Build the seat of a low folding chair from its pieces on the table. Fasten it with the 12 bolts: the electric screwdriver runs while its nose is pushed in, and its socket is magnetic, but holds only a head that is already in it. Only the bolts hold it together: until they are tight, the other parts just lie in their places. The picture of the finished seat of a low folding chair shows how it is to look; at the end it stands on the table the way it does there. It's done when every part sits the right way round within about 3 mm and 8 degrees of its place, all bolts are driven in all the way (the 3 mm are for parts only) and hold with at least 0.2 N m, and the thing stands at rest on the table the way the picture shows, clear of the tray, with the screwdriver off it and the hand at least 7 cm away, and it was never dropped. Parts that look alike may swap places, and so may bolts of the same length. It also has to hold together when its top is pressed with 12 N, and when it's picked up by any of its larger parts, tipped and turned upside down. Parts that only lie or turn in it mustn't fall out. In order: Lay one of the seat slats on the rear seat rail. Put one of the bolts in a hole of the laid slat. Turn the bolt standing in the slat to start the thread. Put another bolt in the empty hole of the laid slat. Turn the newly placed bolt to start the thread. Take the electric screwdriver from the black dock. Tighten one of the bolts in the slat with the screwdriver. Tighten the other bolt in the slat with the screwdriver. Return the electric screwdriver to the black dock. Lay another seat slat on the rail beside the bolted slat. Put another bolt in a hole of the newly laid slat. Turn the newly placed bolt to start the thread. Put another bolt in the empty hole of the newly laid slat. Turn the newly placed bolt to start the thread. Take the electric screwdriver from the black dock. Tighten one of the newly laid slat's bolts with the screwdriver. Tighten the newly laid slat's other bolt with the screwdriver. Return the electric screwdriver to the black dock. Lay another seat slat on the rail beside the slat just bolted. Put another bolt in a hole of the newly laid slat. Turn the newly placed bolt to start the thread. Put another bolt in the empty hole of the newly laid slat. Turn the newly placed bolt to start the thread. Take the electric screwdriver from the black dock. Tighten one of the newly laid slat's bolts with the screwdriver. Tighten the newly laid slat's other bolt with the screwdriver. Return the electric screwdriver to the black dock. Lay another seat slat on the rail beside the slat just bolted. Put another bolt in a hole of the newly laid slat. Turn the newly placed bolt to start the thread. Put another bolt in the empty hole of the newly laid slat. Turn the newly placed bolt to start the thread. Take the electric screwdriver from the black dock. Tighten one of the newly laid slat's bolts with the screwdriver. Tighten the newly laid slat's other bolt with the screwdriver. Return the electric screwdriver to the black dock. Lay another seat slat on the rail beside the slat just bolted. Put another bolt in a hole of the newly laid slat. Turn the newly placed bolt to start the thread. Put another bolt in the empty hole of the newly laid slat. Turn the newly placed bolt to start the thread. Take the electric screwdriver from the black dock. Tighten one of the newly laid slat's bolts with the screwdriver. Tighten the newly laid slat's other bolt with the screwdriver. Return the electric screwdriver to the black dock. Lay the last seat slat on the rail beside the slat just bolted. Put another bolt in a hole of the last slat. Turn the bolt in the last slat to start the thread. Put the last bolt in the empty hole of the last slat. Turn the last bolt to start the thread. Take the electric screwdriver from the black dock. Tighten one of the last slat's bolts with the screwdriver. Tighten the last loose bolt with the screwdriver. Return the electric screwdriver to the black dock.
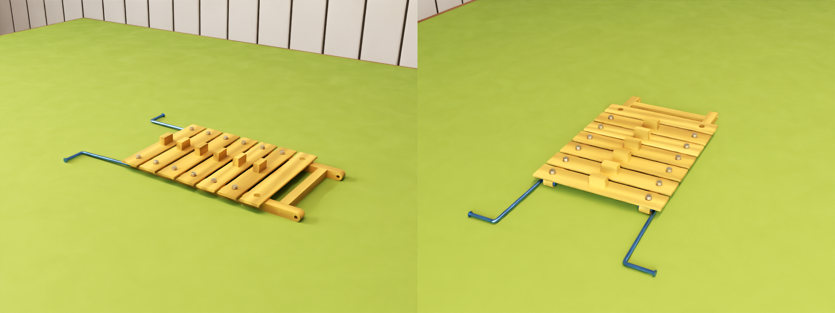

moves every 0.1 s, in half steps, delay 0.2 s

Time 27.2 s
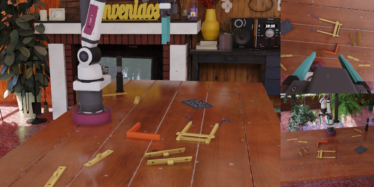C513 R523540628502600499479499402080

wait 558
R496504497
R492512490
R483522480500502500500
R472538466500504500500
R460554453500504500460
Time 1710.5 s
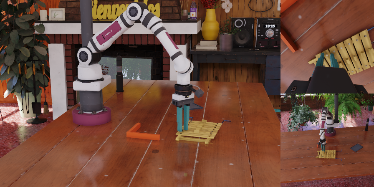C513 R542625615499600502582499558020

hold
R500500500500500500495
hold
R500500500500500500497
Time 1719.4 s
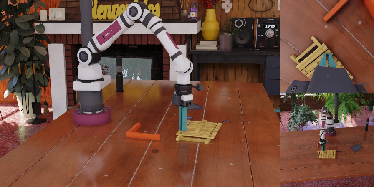C513 R541625617497600499479500598006

R500500500498600498510
R500500500500560498500
R500500500500522500500
hold
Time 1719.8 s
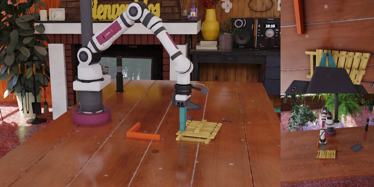C513 R542625616498600500545501590015

hold
hold
hold
hold
hold
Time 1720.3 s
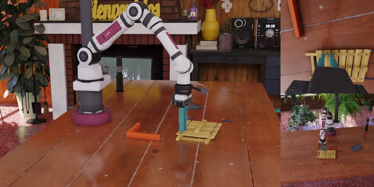C513 R542625616498600500546501589016

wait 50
R500498500
R500496500
R500490500
R502486502
R504482511500494500500
R508478522500488500500
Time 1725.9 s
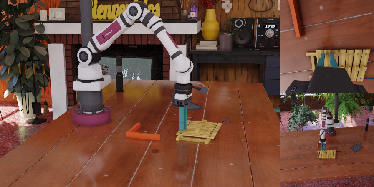C513 R542624616498600500546501589016

R515476540500478498500
R519476559500468498500
R525476582498456498500
R528476597498448498539
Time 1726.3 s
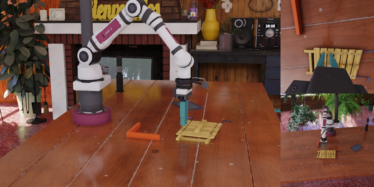C513 R544619622499600499535501594016

R527474603500440498500
R524472605500436498500
R520472606500434498500
R514472607500432498500
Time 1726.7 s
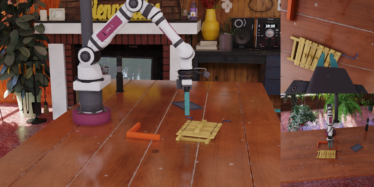C513 R550613643501600497495503600023

R511474610500430498500
R511476610498428498500
R503474607498426498500
R494472603501424496500
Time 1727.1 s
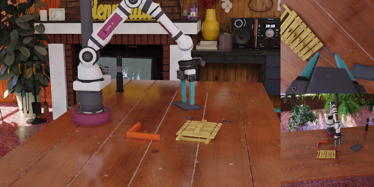C513 R552607667504600496447505585055

R492476604501424496500
R491482606498424498500
R489484608496422497500
R485482605499422496500
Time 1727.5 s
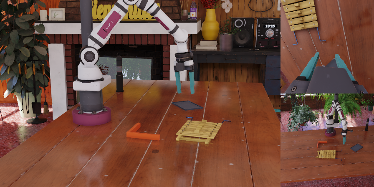C513 R550602689509600498411509544055

R482480602499424496500
R477478604497422495500
R474476603497422495500
R469476604499422494500
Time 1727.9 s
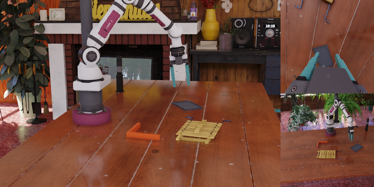C513 R547599708512599500401512496055

R463476603499422494500
R460476600497422493500
R456474601497422493500
R452476601497424493500
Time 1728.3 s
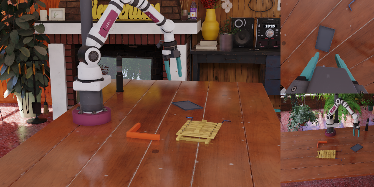C513 R539593732516599505424516437055

R450478598497424493500
R446478595498424491500
R445480591500426492500
R446482587500426492500
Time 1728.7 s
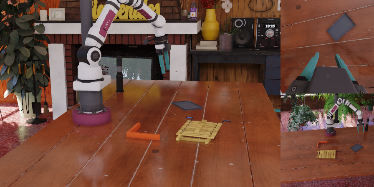C513 R529588752518598511471516406055

R440478588498428491500
R432476588498430491500
R428476588500430490500
R428476584502432490500
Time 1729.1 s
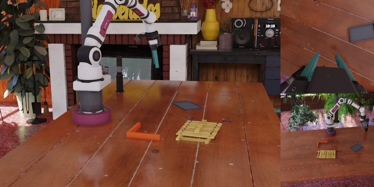C513 R517584770517597517524513404055

R425476579500434490500
R422476576500436490500
R417476571502440492500
R413472570502442492500
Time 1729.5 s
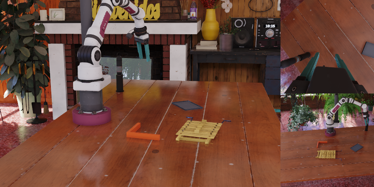C513 R501578787514596524567508427055

R411474570502444490500
R412478566502448492500
R422484556503458495500
R436490544503466495500
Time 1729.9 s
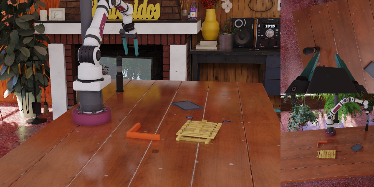C513 R484573801510595529592502460055

R455498530503476496500
R469506520502486498500
R484508511502494500500
R493510505
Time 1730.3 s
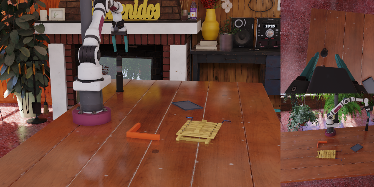C513 R473571809507595531598499480055

R500510500
R500506500
R500502500
hold
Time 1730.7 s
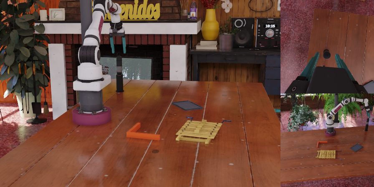C513 R470573810506595532599499483055

hold
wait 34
R500506500
R500516502
R502530502
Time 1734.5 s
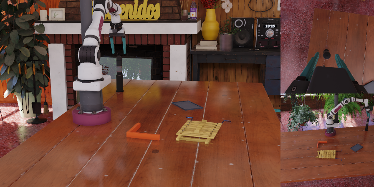C513 R470574810506594532598499483055

R502546500
R500558500
R498564500
R500560500
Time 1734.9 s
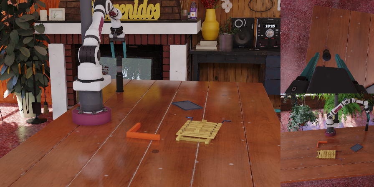C513 R471582811506595532598499483055

R500550500
R500536500
R500520498
R500508498
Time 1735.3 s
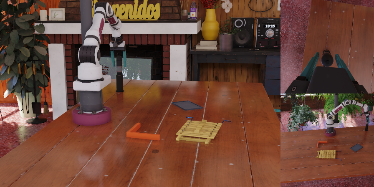C513 R470594811506595532598499483055

hold
hold
R500500500500498500460
R500500500500498500460
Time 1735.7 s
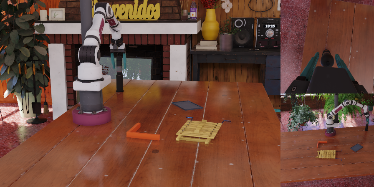C513 R470595810506595532598499483055

R500500500500500500460
R498500500500502500460
hold
hold
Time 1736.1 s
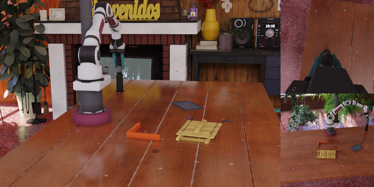C513 R470595810506594532599499483033

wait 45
R502494500
R502482500
R500462500
R498442500
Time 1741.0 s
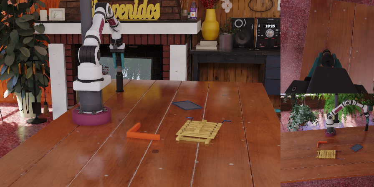C513 R470594810506595532598499483033

R498428500
R498422502500500498500
R500422502
R504422503
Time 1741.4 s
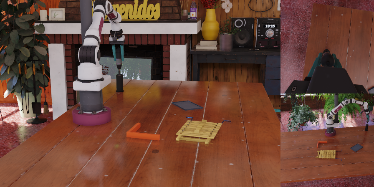C513 R470582810507595532598499483033

R515434499
R534452491502504500500
R555474480502506500500
R571492471500510500500
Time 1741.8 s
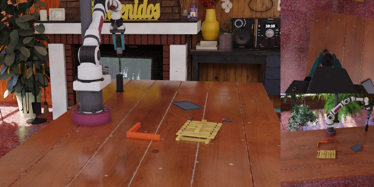C513 R474566809507594532598499482033

R581502463498512500500
R583502459498512500500
R580504459500512498500
R577506460500514498500
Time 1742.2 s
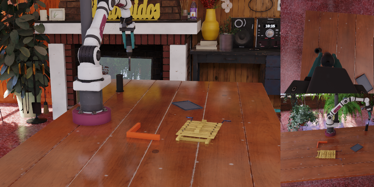C513 R488566803509594532597499475033

R578506458498516500500
R578506454498516500500
R577506450500516498500
R572506445500518498500
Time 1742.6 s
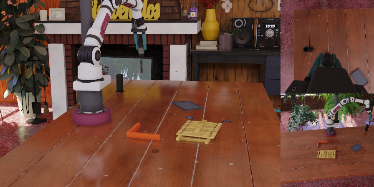C513 R506568793513594531593499464033

R569504440498518500500
R567504440498518500500
R567504440498520500500
R565508437500520500500
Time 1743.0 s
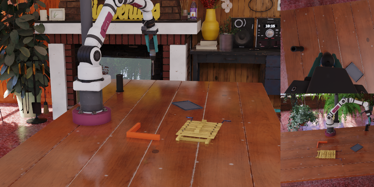C513 R521569781517594529588499452033

R561508437500520500500
R559506436498520500500
R558506434498522500500
R557508430498524498500
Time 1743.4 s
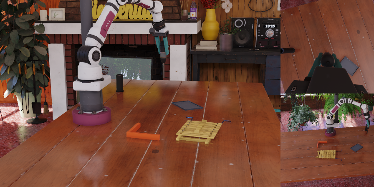C513 R533571769520594527581499441033

R554506425498522498500
R552504421498522500500
R548502422500524500500
R546506423500524500500
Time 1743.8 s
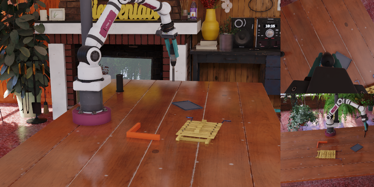C513 R546572752525594522569499428033

R544508423498524500500
R540508422498526500500
R534508419498526500500
R530510418498524500500
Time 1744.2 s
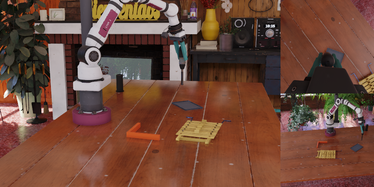C513 R555574735528594517555499416033

R527510414498524500500
R526504409498526500500
R522502409500526500500
R518504410500526500500
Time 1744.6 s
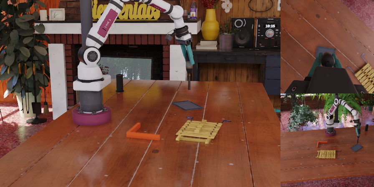C513 R561576717531594512538499408033

R514506411498526500500
R512506411498526500500
R509504412498526500500
R505506415498526500500
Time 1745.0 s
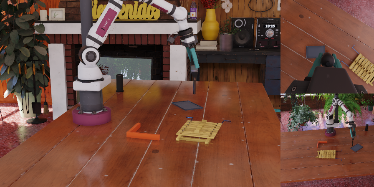C513 R564578698533594506520499402033

R500506416498524500500
R497506414498524500500
R493506411498524500500
R494508409500524500500
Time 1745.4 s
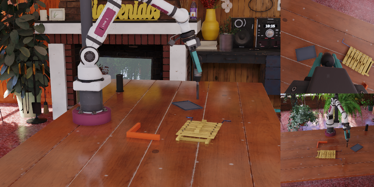C513 R564579679533594500502499400033

R490508408500524502500
R485508411498524502500
R481506413498522500500
R477502412498522500500
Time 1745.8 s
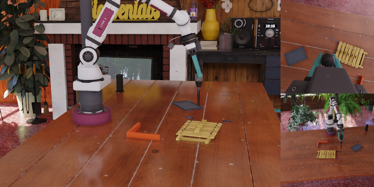C513 R562581662533594495487499401033

R472502415498522500500
R467506420498522502500
R463508421500520502500
R461506419500518500500
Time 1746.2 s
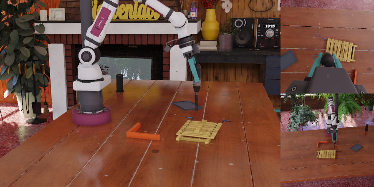C513 R557582644532594490471499404033

R459506419498518500500
R457506420498516502500
R455506428498514502500
R459508439498512502500
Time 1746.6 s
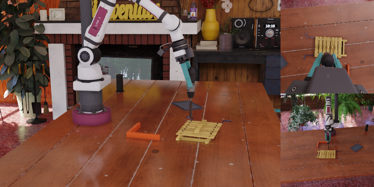C513 R547584625530594485458499409033

R468510455498510502500
R481514474
R492518488500502500500
R499518496
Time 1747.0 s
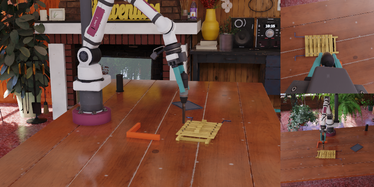C513 R540587615528594482451498413033

R502512500
R502506500
R500502500
R500500500
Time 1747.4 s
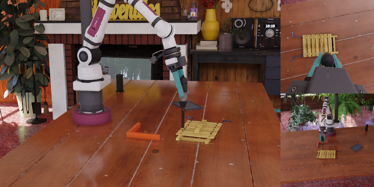C513 R540590615528594483451499413033

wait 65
R500500502
R499504504
R499508504
R500508502
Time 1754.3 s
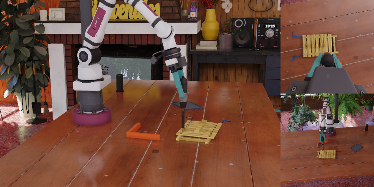C513 R540590615528594483451499413033

R500508500
R500508500
R498508500
R498508500
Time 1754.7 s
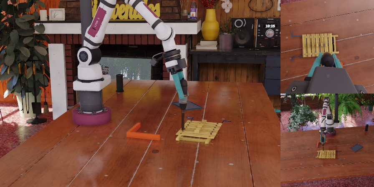C513 R540592615528594483451499413033

R500506500
hold
hold
R500506500
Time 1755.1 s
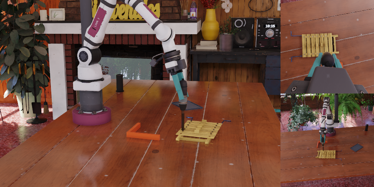C513 R540593615528594482451498413033

hold
hold
R500506500
hold
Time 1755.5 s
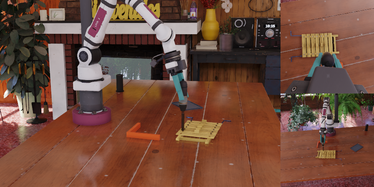C513 R540593615528594483451498413033

hold
R500506500
hold
hold
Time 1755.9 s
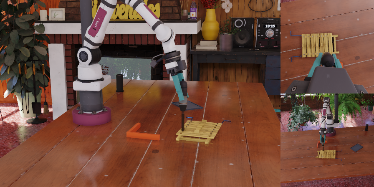C513 R540593615528594483451498413033

R500506500
hold
R500506500
hold
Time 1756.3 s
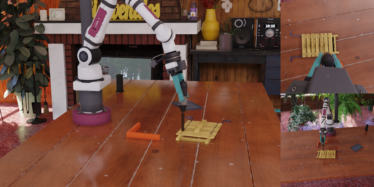C513 R540594615528594483451499413033

R500506500
hold
R500506500
hold
